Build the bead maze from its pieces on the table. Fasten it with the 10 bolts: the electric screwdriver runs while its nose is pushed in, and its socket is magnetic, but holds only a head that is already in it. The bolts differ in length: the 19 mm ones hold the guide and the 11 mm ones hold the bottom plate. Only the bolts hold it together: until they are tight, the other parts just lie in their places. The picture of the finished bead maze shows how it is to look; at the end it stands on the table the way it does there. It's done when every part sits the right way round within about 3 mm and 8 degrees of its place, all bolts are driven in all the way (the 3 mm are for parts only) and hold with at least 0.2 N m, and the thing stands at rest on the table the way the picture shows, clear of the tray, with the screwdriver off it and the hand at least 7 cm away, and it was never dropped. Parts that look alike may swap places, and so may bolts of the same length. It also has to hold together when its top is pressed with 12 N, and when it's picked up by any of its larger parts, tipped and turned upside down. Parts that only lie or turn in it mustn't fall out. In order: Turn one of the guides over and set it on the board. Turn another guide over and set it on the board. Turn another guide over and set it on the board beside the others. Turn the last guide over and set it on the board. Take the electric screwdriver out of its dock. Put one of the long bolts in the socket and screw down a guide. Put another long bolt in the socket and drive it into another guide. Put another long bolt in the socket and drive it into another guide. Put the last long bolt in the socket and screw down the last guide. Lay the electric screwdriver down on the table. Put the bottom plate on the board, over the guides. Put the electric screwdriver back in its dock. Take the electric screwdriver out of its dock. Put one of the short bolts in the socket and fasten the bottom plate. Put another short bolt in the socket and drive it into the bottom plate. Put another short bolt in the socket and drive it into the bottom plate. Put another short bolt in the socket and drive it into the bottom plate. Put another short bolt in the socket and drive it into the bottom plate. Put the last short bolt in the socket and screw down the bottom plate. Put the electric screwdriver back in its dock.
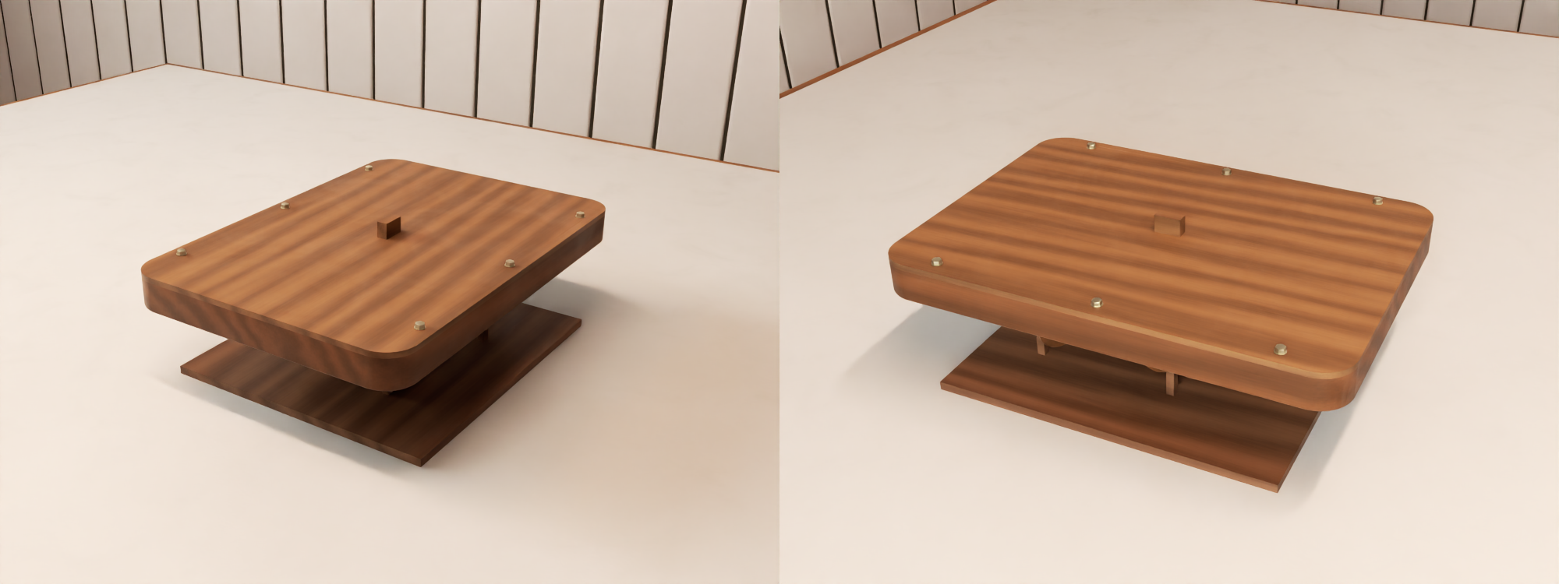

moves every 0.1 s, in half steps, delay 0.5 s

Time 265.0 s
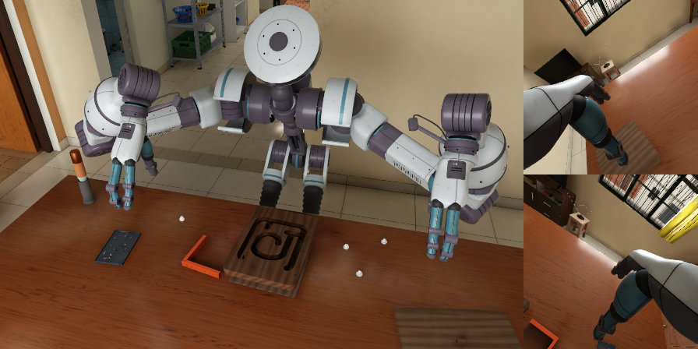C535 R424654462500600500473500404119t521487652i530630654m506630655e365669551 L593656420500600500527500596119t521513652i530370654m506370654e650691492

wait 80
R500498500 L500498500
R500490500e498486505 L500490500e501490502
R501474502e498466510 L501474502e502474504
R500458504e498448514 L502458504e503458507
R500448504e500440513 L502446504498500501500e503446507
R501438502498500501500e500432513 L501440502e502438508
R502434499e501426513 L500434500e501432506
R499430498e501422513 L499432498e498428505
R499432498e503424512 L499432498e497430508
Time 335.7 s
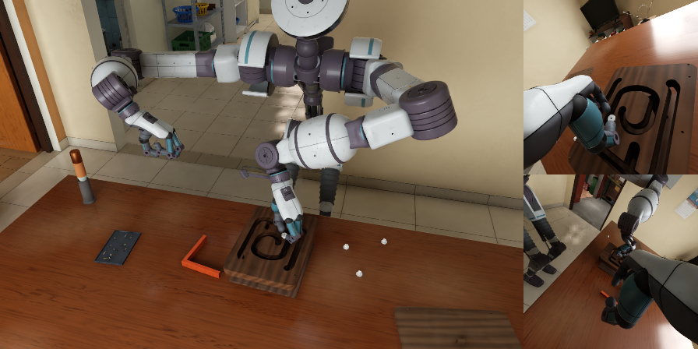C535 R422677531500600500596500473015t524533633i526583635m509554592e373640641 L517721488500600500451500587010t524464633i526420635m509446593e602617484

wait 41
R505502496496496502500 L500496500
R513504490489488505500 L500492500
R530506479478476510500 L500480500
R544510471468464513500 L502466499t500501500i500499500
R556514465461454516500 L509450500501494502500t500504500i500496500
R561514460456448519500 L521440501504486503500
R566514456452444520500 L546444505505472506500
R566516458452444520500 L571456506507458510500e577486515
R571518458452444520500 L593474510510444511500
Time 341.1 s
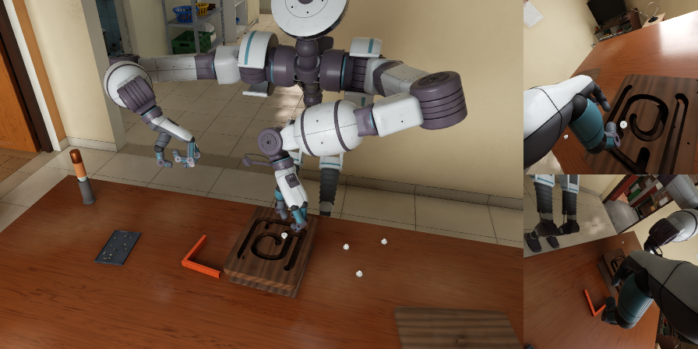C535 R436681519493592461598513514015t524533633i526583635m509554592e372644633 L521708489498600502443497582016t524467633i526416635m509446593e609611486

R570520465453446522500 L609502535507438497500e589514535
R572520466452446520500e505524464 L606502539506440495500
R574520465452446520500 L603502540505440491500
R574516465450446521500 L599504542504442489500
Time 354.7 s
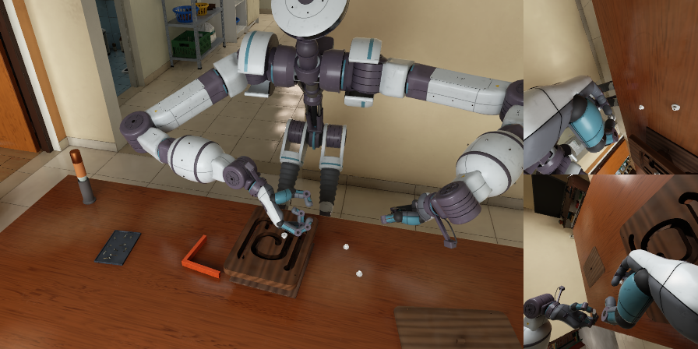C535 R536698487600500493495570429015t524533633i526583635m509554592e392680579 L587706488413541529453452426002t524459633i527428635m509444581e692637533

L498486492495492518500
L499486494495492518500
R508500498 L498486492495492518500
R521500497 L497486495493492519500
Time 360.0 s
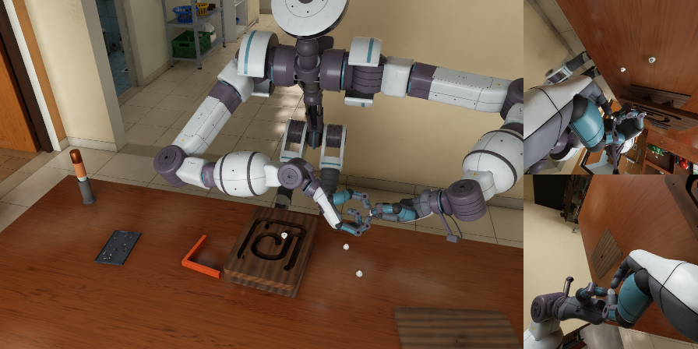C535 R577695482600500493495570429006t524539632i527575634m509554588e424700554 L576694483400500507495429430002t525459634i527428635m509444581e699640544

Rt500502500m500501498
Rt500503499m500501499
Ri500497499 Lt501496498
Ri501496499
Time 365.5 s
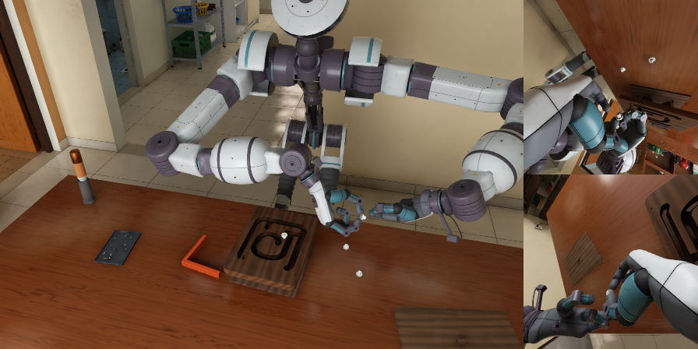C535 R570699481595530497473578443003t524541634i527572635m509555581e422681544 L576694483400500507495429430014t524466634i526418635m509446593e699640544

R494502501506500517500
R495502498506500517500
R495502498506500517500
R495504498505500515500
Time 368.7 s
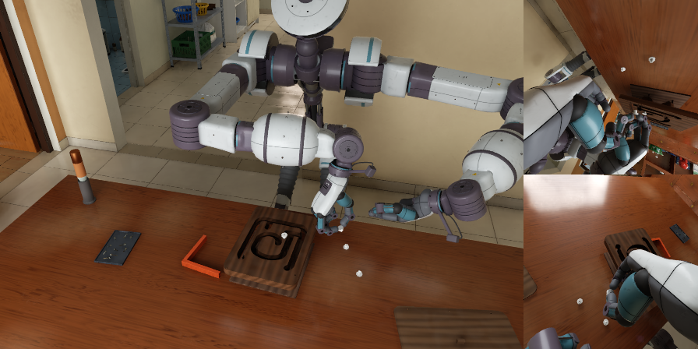C535 R555707480536593502413535466002t525541633i527573636m509555581e449642519 L576694483400500507495429430014t524466634i526418635m509446593e699640544

R487506501501504517500e532462494
R487508501501504517500e531466495
R483500497501504515500e527460496 Le500502500
R478504499501504515500e523464498
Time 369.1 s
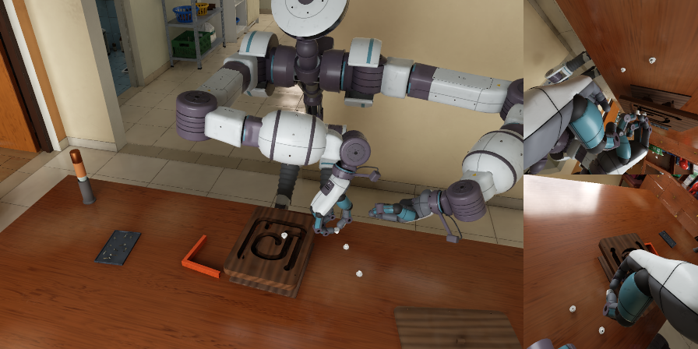C535 R552709480526597501409525468002t525541633i527572636m509555581e454634517 L576694483400500507495429430014t524466634i526418635m509446593e699641544

R474506501501504515500e517470499 Le501508502
R471500498500504513500
R463512502501504511500
R459502497498504510500t501504498
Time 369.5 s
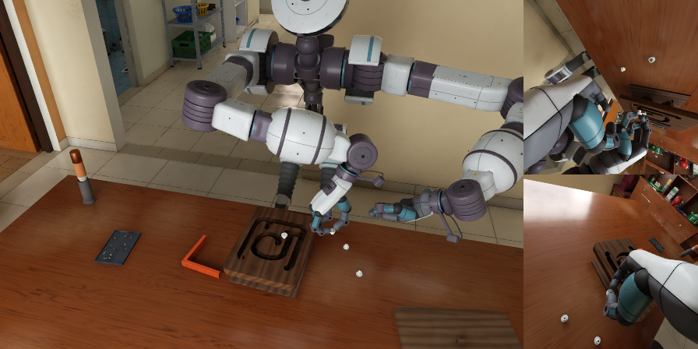C535 R549709480514599501405514471002t525541634i527572635m509555581e461626516 L576694483400500507495429430014t524466634i526418635m509446593e699639544

R454504497499502507500
R450504497500502504500
R446502497
R444502498501500502500
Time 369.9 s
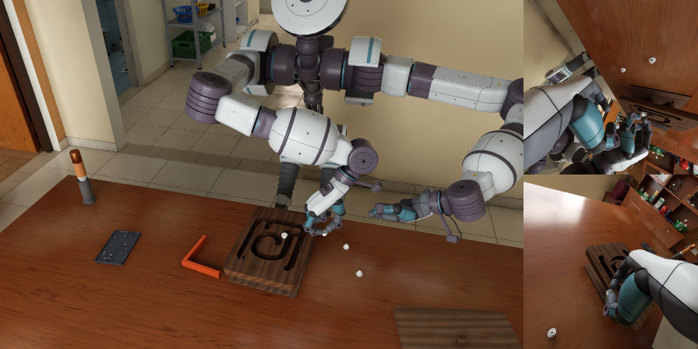C535 R543711480505600501404505474002t525541634i527572635m509555581e464620515 L576694483400500507495429430014t524466634i526418635m509446593e699640544

R444502498
R443502496
R442502494
R440502495t500504498e457488520
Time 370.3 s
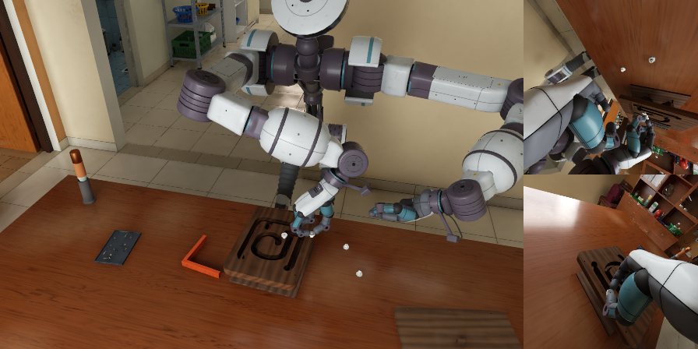C535 R533711479501600500403501475002t525541634i527572635m509555581e459619517 L576694483400500507495429430014t524466634i526418635m509446593e699640544

R439502498e465468521
R441502497e473454522 Le499502498
R444506498
R445512501
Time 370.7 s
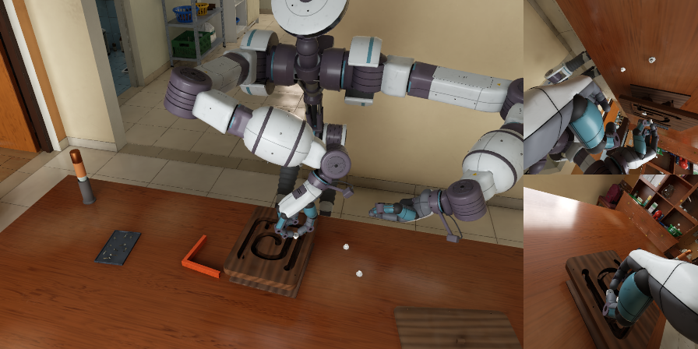C535 R521712478500600500403500475002t525541634i527572635m509555581e450618520 L576694483400500507495429430014t524466634i526418635m509446593e699640544

R449502495
R456510496
R466512498
R479512499
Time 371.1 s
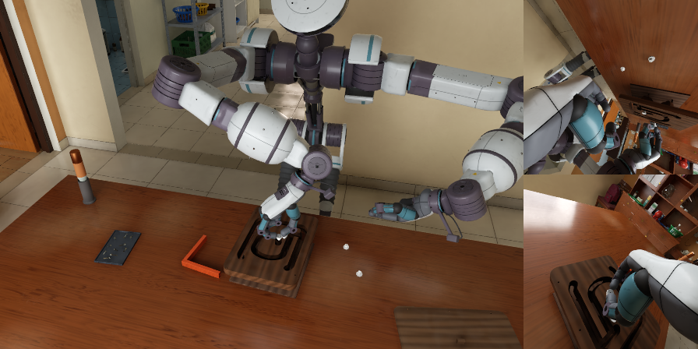C535 R509713478500600500403500475002t525541634i527572635m509555581e442612525 L576694483400500507495429430014t524466634i526418635m509446593e698639543

R491510500
R498506501
hold
hold
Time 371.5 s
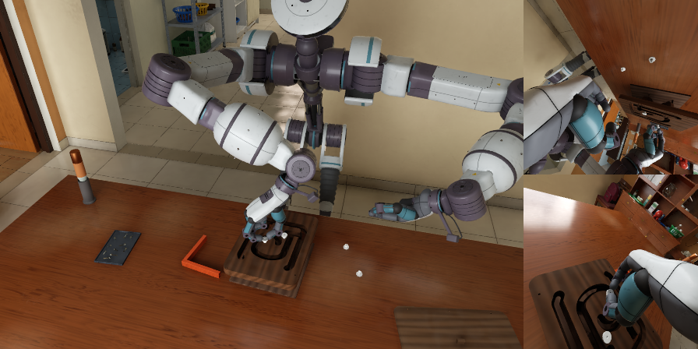C535 R499714477500600500403500475002t525541634i527572635m509555581e434612528 L576694483400500507495429430014t524466634i526418635m509446593e699640544

hold
hold
L503500501
L509500500
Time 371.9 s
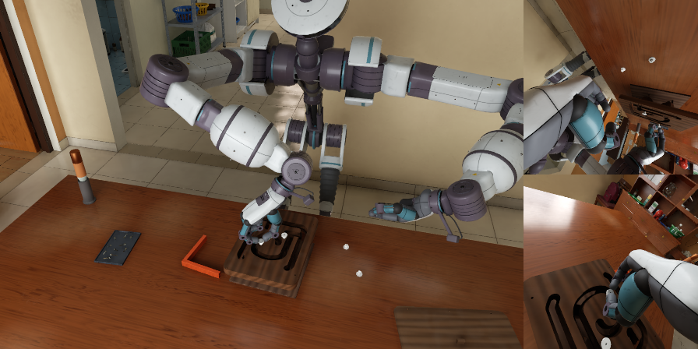C535 R497716477500600500403500475002t525541634i527572635m509555581e432613529 L576694483400500507495429430014t524466634i526418635m509446593e699640544

L517500499
R500500500 L522500496
L529500495500502500500
L532502498501504497500i500499500
L531504496499508494500t500501500
L524506495498512490500
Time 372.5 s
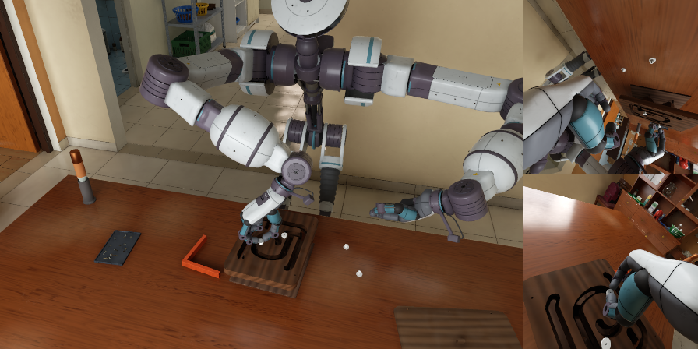C535 R497716477500600500403500475002t525541634i527572635m509555581e432613529 L577694483400500507495429430014t524466634i526418635m509446593e699640544

L514510493498516486500
L506514493495520480500
L497516493495524476500
L491516495494526474500e468488446
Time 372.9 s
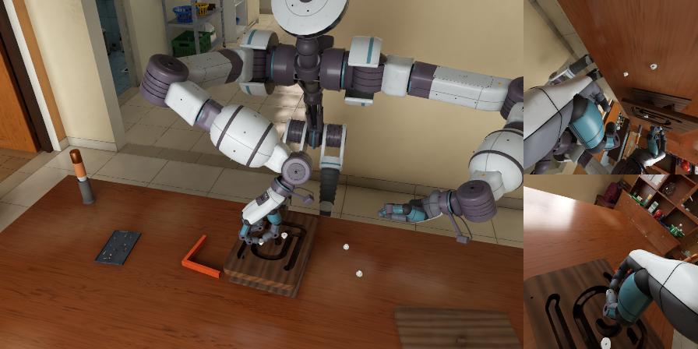C535 R497716477500600500403500475002t525541634i527572635m509555581e432613529 L583694482400501509493429429014t524466634i526417635m509446593e700640546

Re504494500 L489518496494526474500
L491518495492526473500e465488448
L491518495492526473500
L489514496489526472500
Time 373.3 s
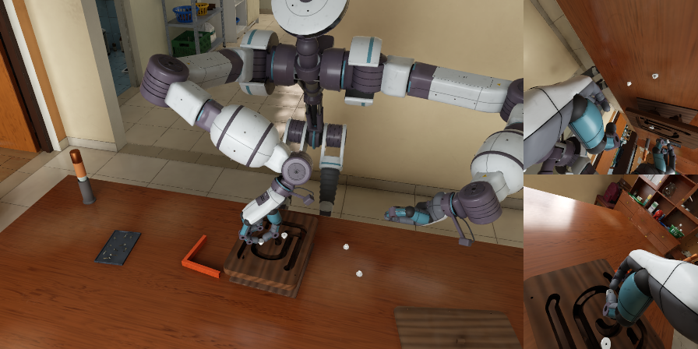C535 R497716477500600500403500475002t525541634i527572635m509555581e432613529 L586697481403513520477429433015t524467634i526417635m509446593e698640543

L488522499489524472500
L488518497487524473500
L490518498485524472500
L490518498485522472500
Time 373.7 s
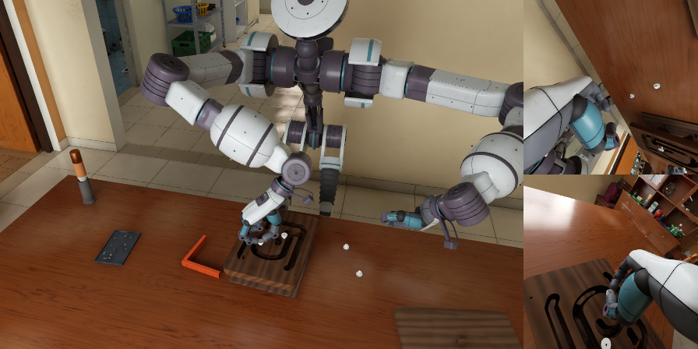C535 R497716477500600500403500475002t525541634i527572635m509555581e433612529 L585701481412531536453433443015t524467634i526417635m509446593e692639532

R500500500i501496499 L488518499483520473500e465480463
L489520501483520473500
L489520501481520474500
L487518500481520474500
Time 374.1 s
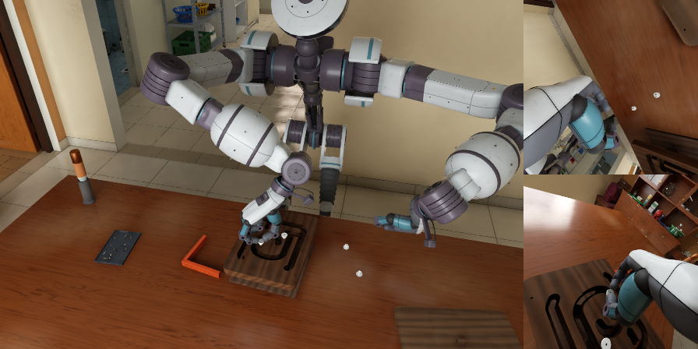C535 R497716477500600500403500475002t525541634i527572635m509555581e433612529 L584706481427549547432440458016t524467634i526417635m509446593e685636523

Ri500496498 L486520502479520474500
L486520502477518475500
L486520502476518476500
L486520502474516477500
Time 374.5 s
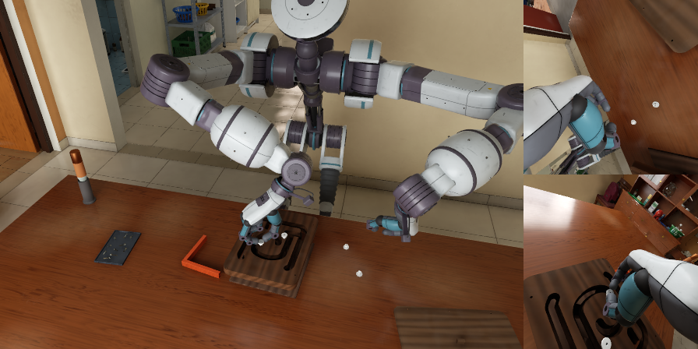C535 R497716477500600501403500475002t525541634i527572636m509555581e433613529 L583711481445567549417450475016t524467634i526417635m509446593e678633516

L486520502475516479500
L484520503473516480500
L483522501471516480500
Rt500504498 L482524504469514481500
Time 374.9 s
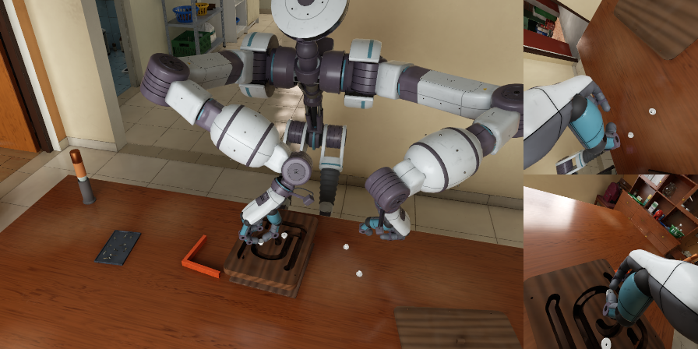C535 R497716477500600500403500475002t525541634i527572636m509555581e433612529 L581715481464582544407463493016t524467634i526417635m509446593e671630510

L480524505470512483500e457494474
Re502498499 L480524505471512485500
L483528501474512488500e458500476
Re497512499 L489540505478510490500
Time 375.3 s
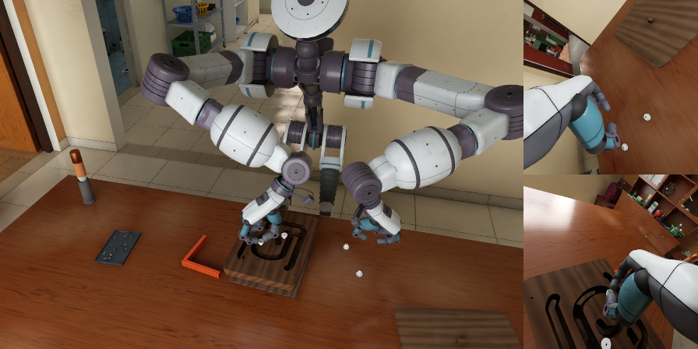C535 R497716477500600500403500475002t525541634i527572636m509555581e433612529 L579720481482593531403478510016t524467634i526417635m509446593e664629505

L488532499481506493500
L494542505489504494500
L496534500492504497500
L498532501e488510493
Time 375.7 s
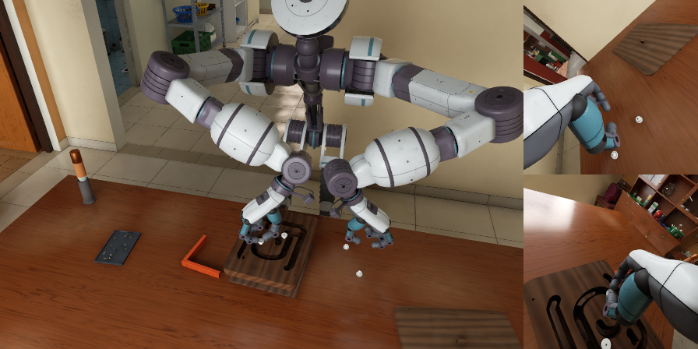C535 R497716477500600500403500475002t525541634i527572636m509555581e433611529 L576725481495599512403492522016t524467634i526417635m509446593e655628499

L500524500
L500516500
L500508500
hold
